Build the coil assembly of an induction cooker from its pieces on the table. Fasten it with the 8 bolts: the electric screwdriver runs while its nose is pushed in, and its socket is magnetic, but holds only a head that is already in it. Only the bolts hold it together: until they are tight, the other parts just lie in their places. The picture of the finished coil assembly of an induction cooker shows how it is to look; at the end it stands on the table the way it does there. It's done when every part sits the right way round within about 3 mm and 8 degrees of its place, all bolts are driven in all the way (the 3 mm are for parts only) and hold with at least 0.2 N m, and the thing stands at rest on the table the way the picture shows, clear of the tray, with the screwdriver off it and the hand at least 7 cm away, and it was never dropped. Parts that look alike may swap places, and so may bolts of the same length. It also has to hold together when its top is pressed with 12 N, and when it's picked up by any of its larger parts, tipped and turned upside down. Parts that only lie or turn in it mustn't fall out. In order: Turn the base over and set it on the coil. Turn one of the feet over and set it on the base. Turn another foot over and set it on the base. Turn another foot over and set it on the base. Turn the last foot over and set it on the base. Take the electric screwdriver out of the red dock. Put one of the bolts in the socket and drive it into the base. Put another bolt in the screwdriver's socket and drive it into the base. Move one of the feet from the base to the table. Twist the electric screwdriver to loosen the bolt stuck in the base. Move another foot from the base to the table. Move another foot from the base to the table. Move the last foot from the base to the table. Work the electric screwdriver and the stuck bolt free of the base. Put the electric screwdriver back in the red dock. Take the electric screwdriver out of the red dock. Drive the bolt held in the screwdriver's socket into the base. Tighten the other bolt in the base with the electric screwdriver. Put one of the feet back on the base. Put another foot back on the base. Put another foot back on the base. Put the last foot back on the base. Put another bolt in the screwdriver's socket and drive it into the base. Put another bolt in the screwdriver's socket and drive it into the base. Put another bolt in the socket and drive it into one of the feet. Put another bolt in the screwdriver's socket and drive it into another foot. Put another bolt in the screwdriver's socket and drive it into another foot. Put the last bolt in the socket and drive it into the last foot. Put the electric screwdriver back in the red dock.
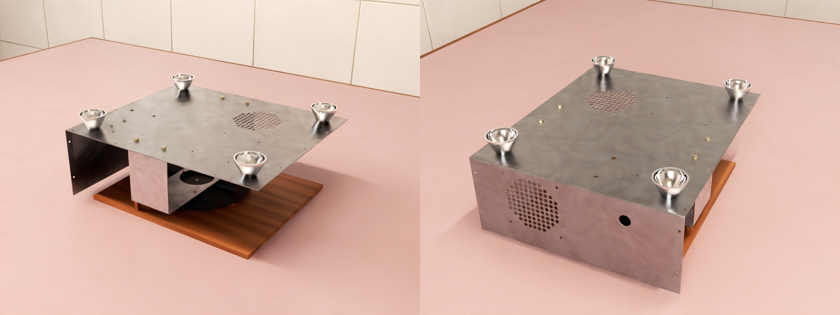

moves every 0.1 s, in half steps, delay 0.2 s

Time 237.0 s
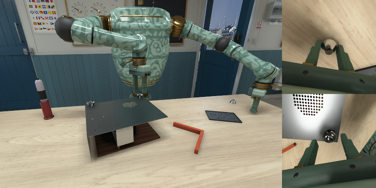C521 R499556407501600499434501575052e430486394 L657588414500600500428500431035e630502474

hold
L501498502
hold
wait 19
R500498500502502499500 L495498499
R500494500502504496500 L486496497498498504500
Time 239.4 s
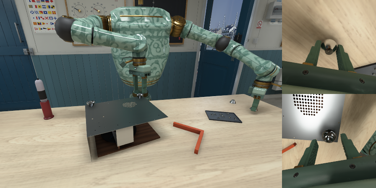C521 R499556407501600499434501575052e430486394 L657587414500600500428500431035e631501475

R502490499506506490500 L471492494495494508500
R505484497511512484500 L452488489491492512500
R509478495516516481500 L433484486488490519500
R509476495520516479500 L420482483484488524500
R510476494522518478500 L409480480483486526500
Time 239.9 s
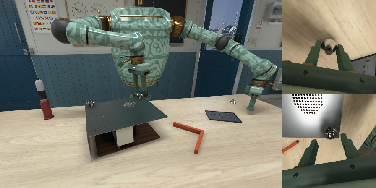C521 R501552406514599509442501582052e423488395 L644585411489599492434486426035e632500478

R511480491522518478500 L402474480485486530500
R510482489522518478500 L398470477483486531500
R513484487524518478500 L399468474483486531500
R512484486524516478500 L401464475486486532500
R511484487524516478500 L402462477487486533500
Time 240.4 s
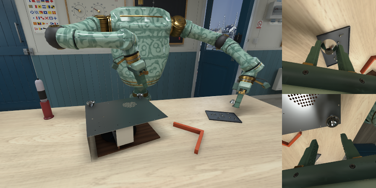C521 R504547403537589526457492590052e413494400 L617577405466590474452459422035e634498485

R511486487525516480500 L401462478487488533500
R511488484526516482500 L402464477487488533500
R510490482526514482500 L404464476487488533500
R512492481529514483500 L403462474488488535500
R512494481529514483500 L401462475490490534500
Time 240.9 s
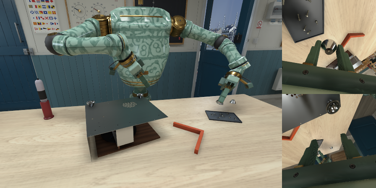C521 R507543398556572540467475591052e410501404 L591568398445573459477439424035e633500487

R513496478529512483500 L402462477490490534500
R512496477529510483500 L402462480490492534500e487528489
R513496476530510484500 L399464479490492534500
R513498476530510484500 L401464478490492534500
R513498476530510484500 L404464480491494536500
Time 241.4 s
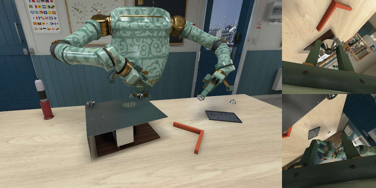C521 R511542391571549551471454584052e413508406 L563558391429548448504430429035e630508484

R511496475531508486500 L404462480491494536500
R509496476531506486500 L403460481493494535500e459556482
R509496476531506486500 L405462485493496535500
R512496474533506485500 L406464486493498535500e441564487
R513496476531504486500 L417466487493498532500
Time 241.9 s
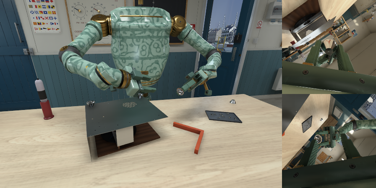C521 R514541385578525557469436570052e422514406 L539549386421521442529430435035e619523479

R510498478528502488500 L432472487495498526500
R506498483523500491500 L449478489495500519500
R504498488516500495500 L470486492496500512500
R504500495508500498500 L485492498500500507500
hold
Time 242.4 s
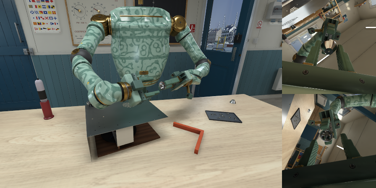C521 R516541379581502559463424553052e435516404 L522542383419500441545435438035e604536477

L498498501
hold
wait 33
R502500503
R509500507502500499500
R517500513
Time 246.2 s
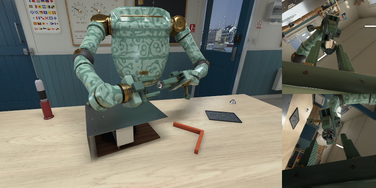C521 R517541379581501559463423553052e435516405 L522542383419500441545436438035e603536477

R526500520
R526500520
R519498516502500499500
R513498511
hold
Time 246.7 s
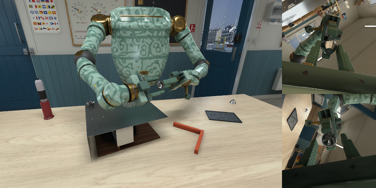C521 R522541383581500559462423552052e436518406 L522542383419500441545436438035e603536477

R501500502500500500478
hold
hold
hold
hold
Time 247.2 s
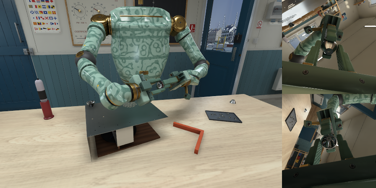C521 R523541384581500559462423551035e437518406 L522542383419500441545436438035e603536477

R498500501500500500494
hold
hold
L500498500
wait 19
L500498500498498501517
hold
L499498503500500500500
L499500503
hold
R496498498498500501500 L504500502
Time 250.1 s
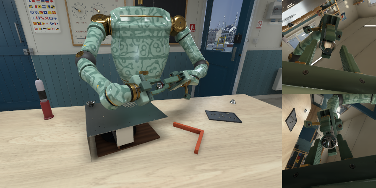C521 R523542384581500559462423551035e437518406 L522541383419500441546436438052e603537477

R492500491496500505500 L510502508
R493504488490500511500 L519500516
R495508487484500516500 L527500526e521492527
R497510488478500522500 L527498521
R500510488478500525500 L518498515
